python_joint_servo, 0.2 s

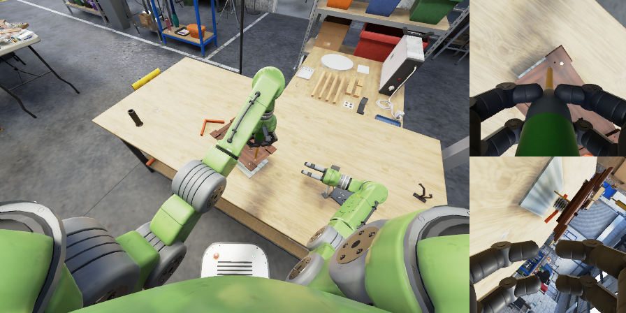R joints 51 -14 51 49 117 -128 -89, 473 -310 130, 57 76 -30, -32 55 77, 13, tips 18 -15 131, 18 15 131, -18 15 131, -18 -15 130. L joints -35 15 81 20 65 -153 14, 496 -90 283, 2 -3 -100, -8 100 -3, 9, tips 19 13 129, 18 -12 131, -18 -8 129, -18 11 129. Torso joints 714. Base. Camera 103 0 788, 55 1 -84, 1 -100 0
right.servo_j([0.886, -0.240, 0.885, 0.856, 2.036, -2.226, -1.545])
right.gripper.move(0.013)
right.move_thumb(0.018, -0.015, 0.131)
right.move_index(0.018, 0.015, 0.131)
right.move_middle(-0.018, 0.015, 0.131)
right.move_ring(-0.018, -0.015, 0.130)
left.servo_j([-0.603, 0.268, 1.414, 0.347, 1.129, -2.671, 0.246])
left.gripper.move(0.009)
left.move_thumb(0.019, 0.013, 0.129)
left.move_index(0.018, -0.012, 0.131)
left.move_middle(-0.018, -0.008, 0.129)
left.move_ring(-0.018, 0.011, 0.129)
torso.move(0.714)
base.move(0.000, 0.000, 0.000)

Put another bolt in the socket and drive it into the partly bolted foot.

right.servo_j([0.912, -0.224, 0.938, 0.798, 1.921, -2.218, -1.248])
right.move_ring(-0.018, -0.015, 0.131)
left.servo_j([-0.590, 0.215, 1.409, 0.383, 1.099, -2.641, 0.205])
left.gripper.move(0.000)
left.move_thumb(0.018, 0.000, 0.119)
left.move_index(0.018, 0.012, 0.111)
left.move_middle(-0.018, 0.012, 0.113)
left.move_ring(-0.018, -0.012, 0.112)
torso.move(0.721)
